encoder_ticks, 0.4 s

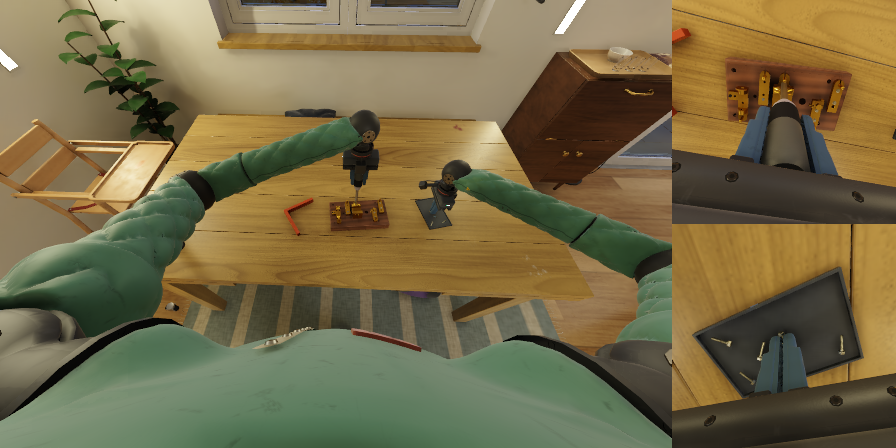R joints 42 57 -64 102 -118 80 -51, 693 -374 16, 0 0 -100, 100 6 0, 2. L joints 57 22 -69 105 61 -103 74, 688 -53 180, 1 -1 -100, 0 -100 1, 31. Torso joints 777. Camera 132 -1 762, 54 3 -84, 4 -100 0
2526,2691,1317,3210,703,2954,1467,2,2696,2299,1257,3240,2741,882,2886,31,777

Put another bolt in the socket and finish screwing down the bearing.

2532,2700,1324,3227,716,2963,1471,0,2703,2300,1258,3242,2748,878,2888,21,777
